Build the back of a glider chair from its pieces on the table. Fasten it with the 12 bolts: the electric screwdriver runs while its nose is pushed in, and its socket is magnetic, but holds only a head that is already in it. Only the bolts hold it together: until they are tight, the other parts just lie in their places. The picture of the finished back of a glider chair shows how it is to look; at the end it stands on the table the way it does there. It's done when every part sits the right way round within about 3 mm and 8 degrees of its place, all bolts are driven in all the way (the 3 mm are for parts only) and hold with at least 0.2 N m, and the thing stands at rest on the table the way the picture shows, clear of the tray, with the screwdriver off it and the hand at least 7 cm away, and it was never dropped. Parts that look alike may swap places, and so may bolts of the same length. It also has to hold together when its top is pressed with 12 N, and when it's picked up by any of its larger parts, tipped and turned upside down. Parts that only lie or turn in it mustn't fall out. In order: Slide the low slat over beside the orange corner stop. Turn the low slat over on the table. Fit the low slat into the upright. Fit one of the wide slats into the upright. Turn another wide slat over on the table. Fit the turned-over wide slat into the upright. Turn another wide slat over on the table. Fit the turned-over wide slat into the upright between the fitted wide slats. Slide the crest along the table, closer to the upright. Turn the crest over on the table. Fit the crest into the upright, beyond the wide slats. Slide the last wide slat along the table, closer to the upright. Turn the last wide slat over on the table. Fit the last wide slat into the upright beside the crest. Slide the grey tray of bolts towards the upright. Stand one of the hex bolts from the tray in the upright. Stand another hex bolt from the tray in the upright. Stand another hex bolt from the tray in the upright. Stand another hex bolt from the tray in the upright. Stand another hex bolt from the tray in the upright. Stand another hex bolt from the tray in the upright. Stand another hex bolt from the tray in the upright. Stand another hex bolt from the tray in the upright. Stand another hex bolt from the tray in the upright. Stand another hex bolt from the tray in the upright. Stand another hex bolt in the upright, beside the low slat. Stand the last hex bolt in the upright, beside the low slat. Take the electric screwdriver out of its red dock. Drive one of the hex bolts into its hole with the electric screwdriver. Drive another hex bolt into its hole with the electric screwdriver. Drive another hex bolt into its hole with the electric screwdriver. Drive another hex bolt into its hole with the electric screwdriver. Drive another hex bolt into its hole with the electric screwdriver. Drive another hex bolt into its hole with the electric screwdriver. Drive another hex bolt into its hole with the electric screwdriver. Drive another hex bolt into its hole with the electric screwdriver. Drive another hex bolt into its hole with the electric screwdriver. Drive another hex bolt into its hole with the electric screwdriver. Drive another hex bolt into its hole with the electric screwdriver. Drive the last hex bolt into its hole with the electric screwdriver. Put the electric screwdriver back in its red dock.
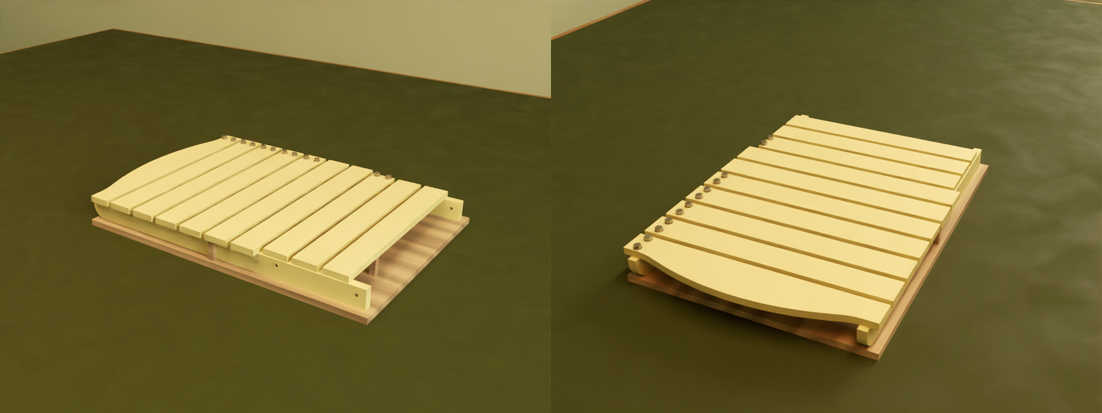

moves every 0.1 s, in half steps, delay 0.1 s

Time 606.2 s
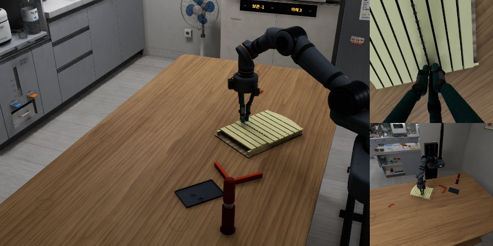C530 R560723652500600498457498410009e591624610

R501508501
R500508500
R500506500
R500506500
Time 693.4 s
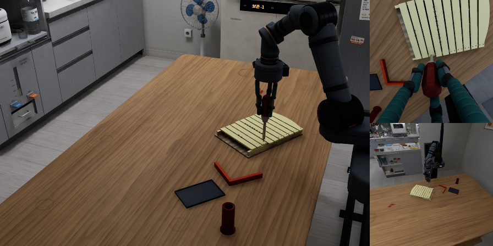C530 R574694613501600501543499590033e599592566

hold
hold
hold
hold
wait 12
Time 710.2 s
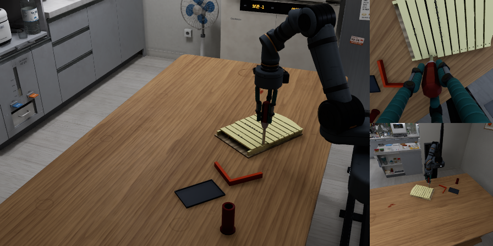C530 R574699611500600501543500590032e597594567

R501504501500500497500
R498500504497500497500
R497498508493500493500
R494500511489500491500
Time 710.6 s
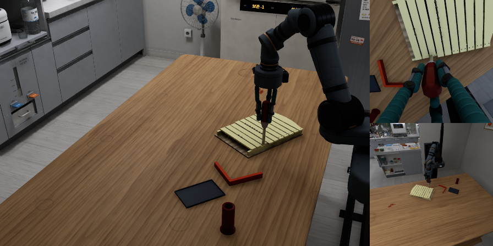C530 R574699612501600500543500590032e597594568

R492504515488500490500
R491504517488500490500
R491504517488500490500
R491504517486500491500
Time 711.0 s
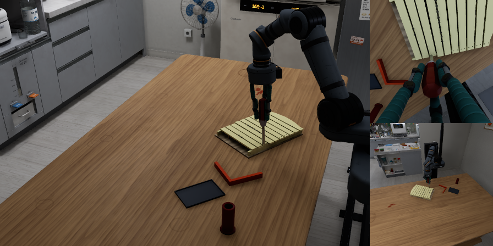C530 R572699615508599490543506590032e593599577

R491506517486500491500
R490504515487500493500
R490504515489500491500
R488504514490500493500
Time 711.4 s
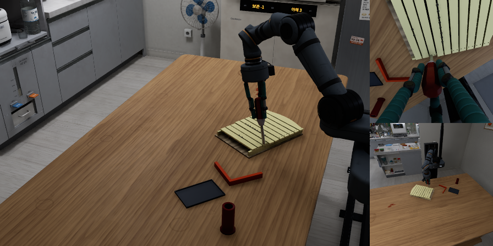C530 R570699618516596478544513589032e589607588

R491502511493500496500
R494500508496500498500
R497496506
R497494503500500500500
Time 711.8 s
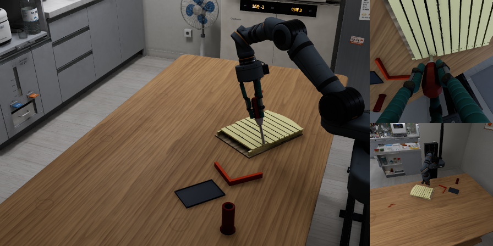C530 R568700620521594472544517588032e586614595

R500490500
R500486500
R501482501
R506482503503500503500
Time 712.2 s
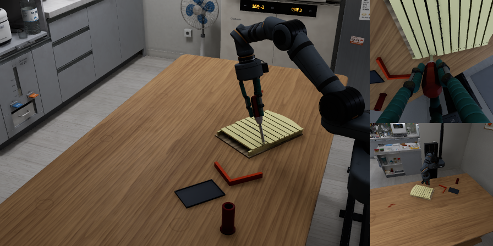C530 R568698621521594472544517588032e586614595

R513482505508500506500
R520486506514500509500
R528492509518500513500
R532496511521500516500
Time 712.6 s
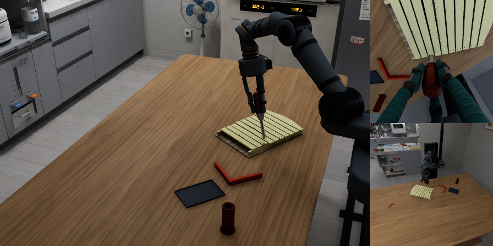C530 R570695622517596477544513589032e589608591

R535496511524500516500
R534496509524500513500
R528500509519500512500
R518504508513500507500
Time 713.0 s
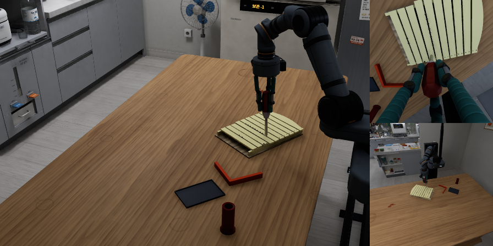C530 R578695624504600494543503590032e598598580

R508504506506500503500
R503504503
hold
hold
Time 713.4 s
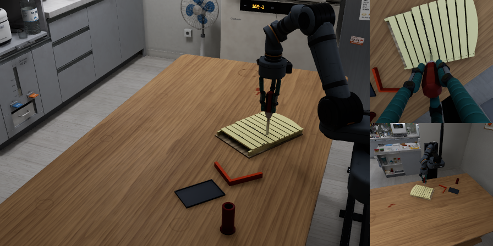C530 R580696625501600500543500590032e600596577

R500498500501500501500
hold
hold
hold
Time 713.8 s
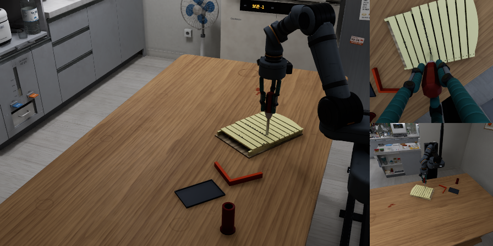C530 R580696625500600501543499590032e601595576

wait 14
R499498501
R497498503
R497498506
R496500507
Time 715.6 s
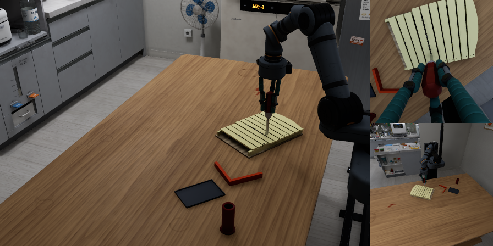C530 R580696626500600501543499590032e600596577

R494500508
R494502505
R497502503
R499502501
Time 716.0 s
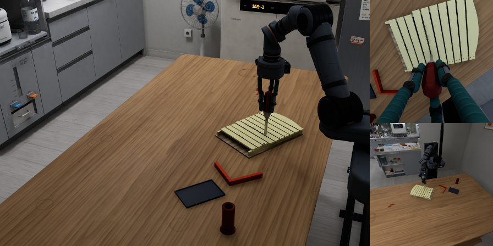C530 R579697627500600501543499590032e600597578

R500504500
R500504500
R500504500
R500504500
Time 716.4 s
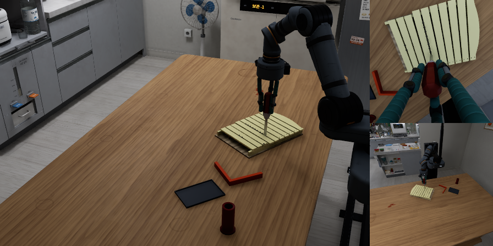C530 R579698628500600501543499590032e599597579

R500508500
hold
R500508500
hold
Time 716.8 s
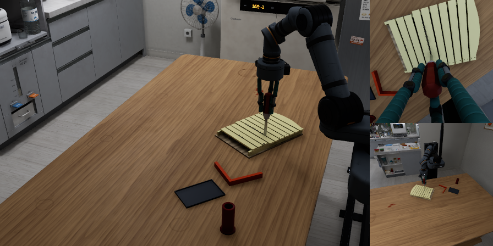C530 R579698628500600501543499590032e599597579

hold
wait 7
R500502500
R500500500
R501494499
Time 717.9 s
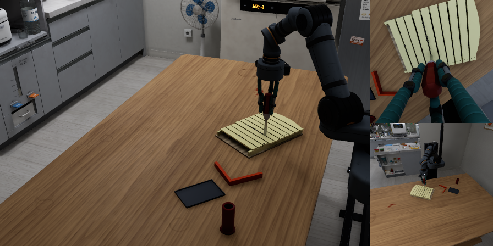C530 R579699628500600501543499590032e599597579

R501488499
R501478499
R501472499
R499474493
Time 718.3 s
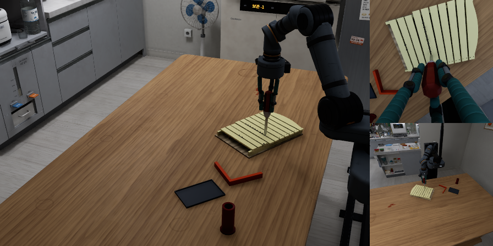C530 R579696627500600501543499590032e600597578

R498476486
R495482472
R496488457500498500500
R493498452
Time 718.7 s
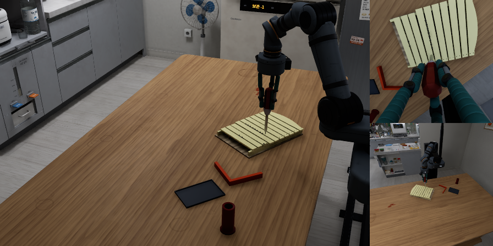C530 R578691623500600501543499590032e601594574

R491504453
R494508467499500499500
R498506480
hold
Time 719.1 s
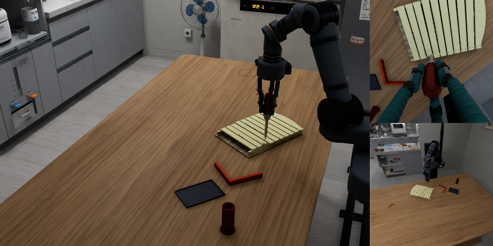C530 R577693615500600501542499591032e600592567

hold
R500498500
hold
hold
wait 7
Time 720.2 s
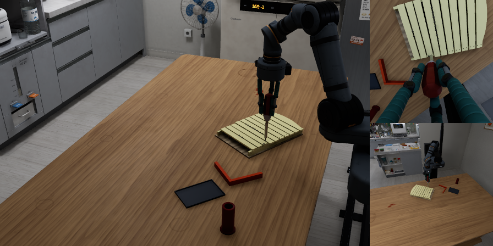C530 R577693614500600501542499591032e600592567

hold
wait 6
R500500500
R501500499
R503502497
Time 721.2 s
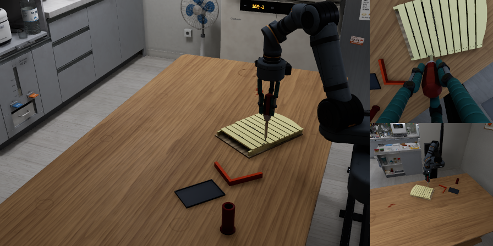C530 R577693614500600501542499591032e600592567

R504502496
R504502496
R503502497
R501504499
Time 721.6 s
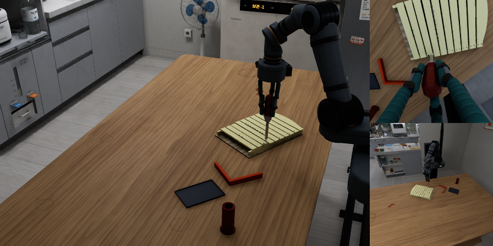C530 R577694613500600501542499591032e600592566

R501504499
R501504499
R503504500
R501504501
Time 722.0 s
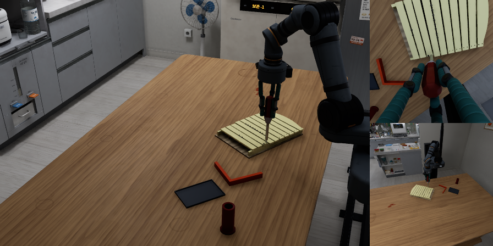C530 R578695613500600501542499591032e600592567

R500502500
R500502500
R500502500
R500502500
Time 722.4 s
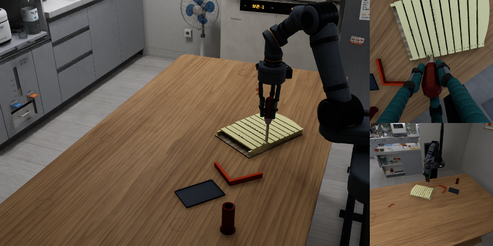C530 R578696613500600500542499591032e600592567

R500502500
R501502499
R501502499
R500502500
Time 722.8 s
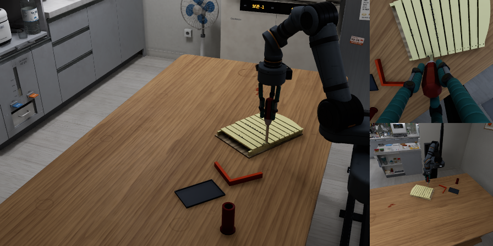C530 R578697613500600500542500591032e600593567

R500502500
R500498500
hold
hold
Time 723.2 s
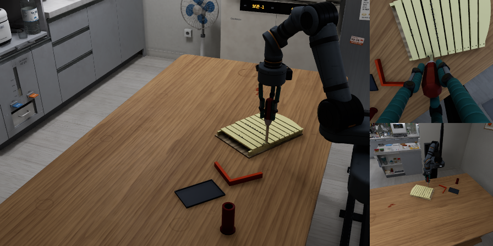C530 R578697613500600500542500591032e600593567

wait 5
R500500500
R501506501
R501512501
R501512501
R501510501
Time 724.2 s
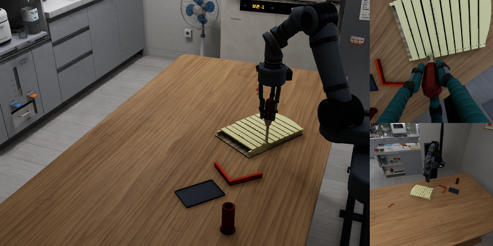C530 R578698613500600500542500591032e600593568

R501510501
R501510501
R501512501
hold
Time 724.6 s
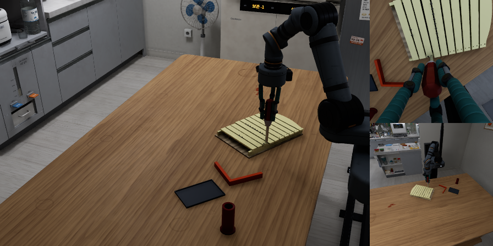C530 R578698613500600500542500591032e599593568

hold
R500514500
hold
hold
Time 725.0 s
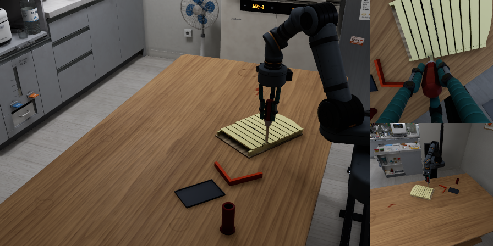C530 R578698613500600500542500591032e599593568

R501512501
hold
hold
R501514501
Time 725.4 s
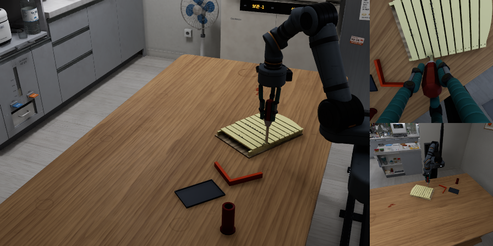C530 R578698613500600500542500591032e599593568

hold
hold
hold
hold
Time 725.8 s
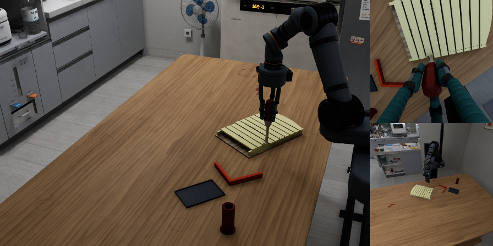C530 R578699613500600500542500591032e599593568

hold
hold
hold
hold
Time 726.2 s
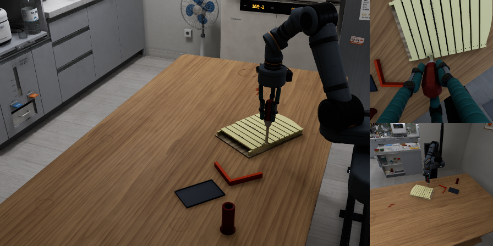C530 R578699613500600500542500591032e599593569

hold
hold
hold
R500512500
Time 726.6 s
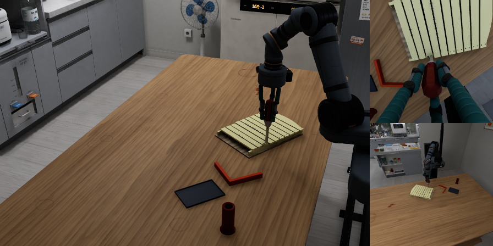C530 R578699613500600500542500591032e599593569

hold
R501514501
hold
hold
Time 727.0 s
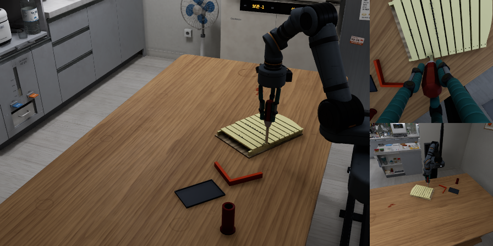C530 R578699613500600500542500591032e599593568

hold
hold
hold
hold
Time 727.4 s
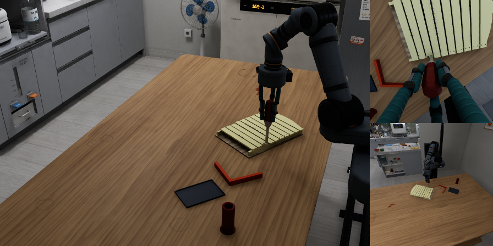C530 R578699613500600500542500591032e599593569

R500514500
hold
hold
hold
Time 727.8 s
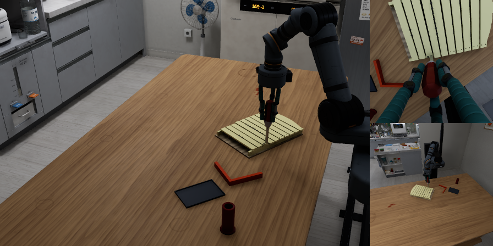C530 R578699613500600500542500591032e599593569

hold
hold
R501514501
hold
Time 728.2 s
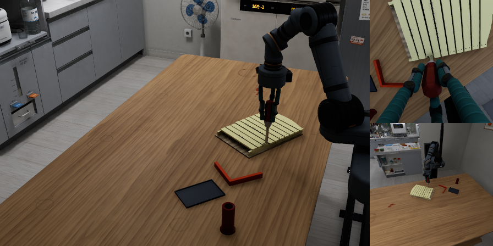C530 R578699613500600500542500591032e599593569

hold
hold
hold
hold
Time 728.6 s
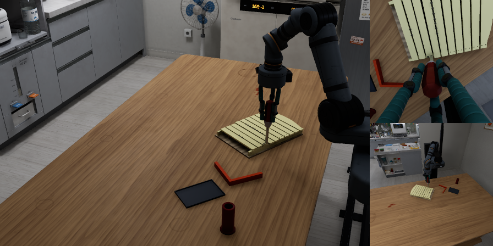C530 R578699613500600500541500591032e599593569

hold
hold
hold
hold
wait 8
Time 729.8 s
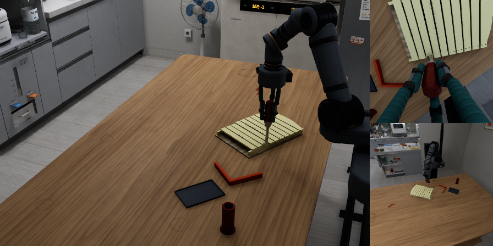C530 R578699613500600500542500591032e599593569

hold
hold
hold
hold
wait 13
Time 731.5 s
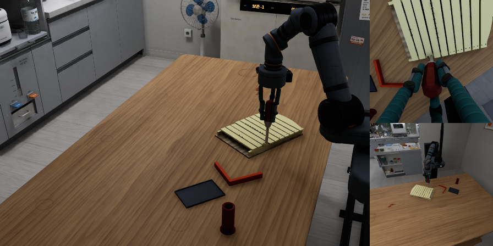C530 R578699613500600500542500591032e599593569

hold
hold
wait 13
R501512501
R501508501
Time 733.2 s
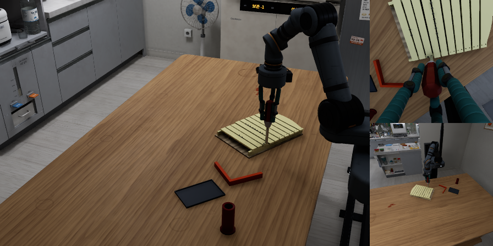C530 R578699613500600500542500591032e599593569

R500502503
R498498504497500497500
R497496508495500494500
R494500511492500494500
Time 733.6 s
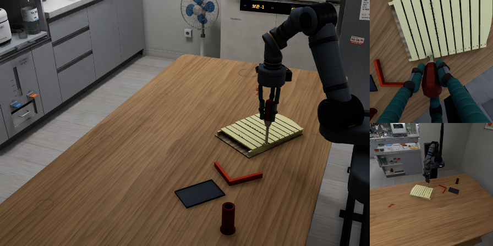C530 R578698614501600499542500591032e599594569

R492500515490500493500
R491500517489500491500
R490500518488500490500
R488502517488500490500
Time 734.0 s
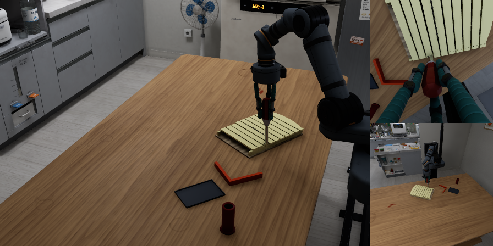C530 R576699616507599490542506591032e595598578

R488502517489500491500
R488502514487500493500
R490502515489500494500
R490502512489500494500
